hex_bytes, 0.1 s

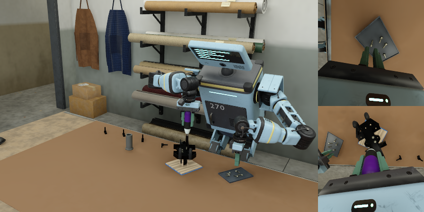R 156 584 1491, 0 100 -2, -95 0 31, 34. L 409 764 1415, 0 100 0, -41 0 -91, 13. Base. Camera 822, 0 31 95, 100 -2 0

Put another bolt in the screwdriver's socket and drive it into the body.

8007FA80D800800800FF6827800847800800800E21800800800
